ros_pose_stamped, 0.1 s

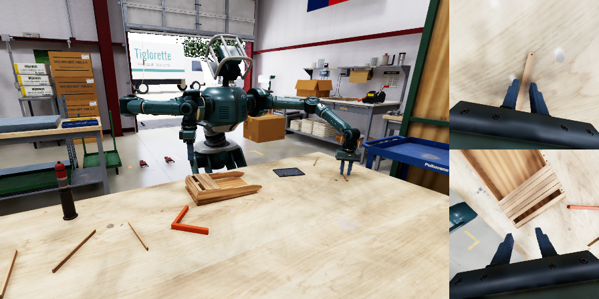R 321 -331 171, 1 0 -100, 90 -43 1, 44. L 547 444 22, 0 0 -100, -69 -72 -1, 22. Base. Camera 1262 -670 512, -84 45 -30, 47 88 1
right_pose: {position: {x: 0.3208, y: -0.3309, z: 0.1711}, orientation: {x: 0.846, y: 0.533, z: 0.003, w: 0.001}}
right_gripper: {position: 0.0443}
left_pose: {position: {x: 0.5469, y: 0.4440, z: 0.0217}, orientation: {x: -0.928, y: 0.373, z: -0.001, w: 0.002}}
left_gripper: {position: 0.0223}
base: {forward: 0.0000, left: 0.0000, turn_left: 0.000}

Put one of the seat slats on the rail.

right_pose: {position: {x: 0.3207, y: -0.3306, z: 0.1711}, orientation: {x: 0.846, y: 0.533, z: 0.003, w: 0.001}}
left_pose: {position: {x: 0.5468, y: 0.4441, z: 0.0180}, orientation: {x: -0.928, y: 0.373, z: -0.002, w: 0.003}}
